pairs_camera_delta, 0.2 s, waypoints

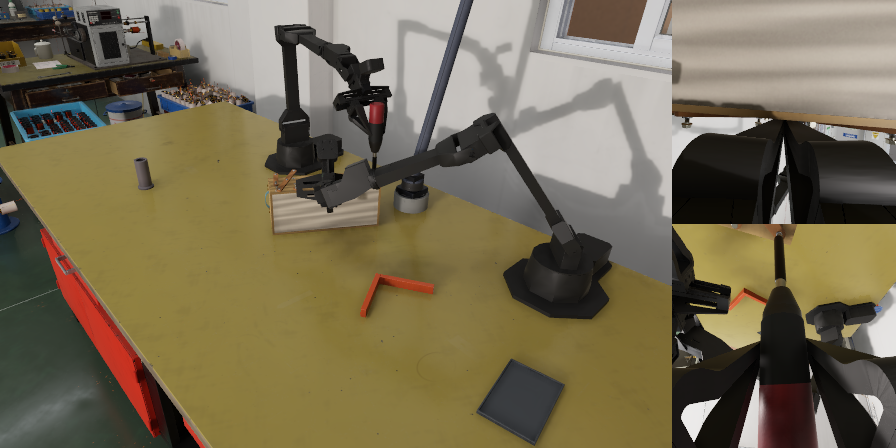R 99 -230 1180, 36 90 -24, 87 -24 42, 35. L -27 -105 1232, -8 -21 98, -100 5 -7, 0. Camera 664, 1 -86 -50

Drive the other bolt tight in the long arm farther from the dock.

R: position x=+0 y=+0 z=+0 grip=-10 | L: position x=+0 y=+0 z=+0 rotation rx=+0.0 ry=-0.1 rz=+0.0
